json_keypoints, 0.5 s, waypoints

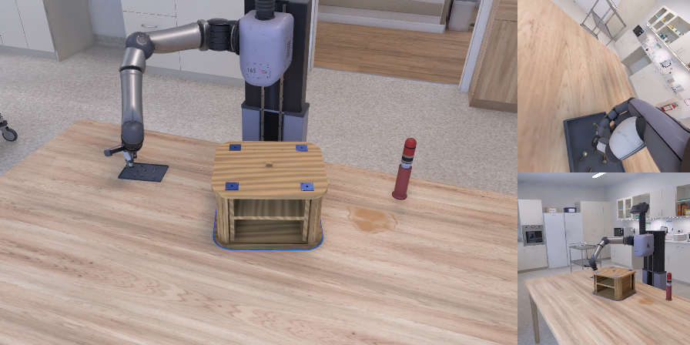R 430 -355 27, 0 0 -100, -73 -69 0, 0, tips 15 34 90, 16 45 91, 6 36 58, -8 35 51. Base. Camera 1575 473 912, -79 -25 -56, -31 95 1
{"arm": {"points": [430.3, -355.7, 147.1, 437.2, -348.5, 27.1, 422.7, -362.3, 27.1], "thumb": [15.4, 33.9, 90.0], "index": [15.8, 45.2, 90.9], "middle": [5.7, 36.2, 57.8], "ring": [-8.2, 34.8, 51.4]}, "base": [0.0, 0.0, 0.000]}

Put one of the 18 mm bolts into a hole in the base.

{"arm": {"points": [430.3, -355.8, 147.1, 437.5, -348.4, 27.1, 422.6, -362.5, 27.1], "thumb": [15.2, 34.6, 89.8], "index": [15.8, 43.9, 90.0], "middle": [5.7, 36.3, 58.0], "ring": [-8.2, 34.8, 51.9]}, "base": [0.0, 0.1, 0.000]}
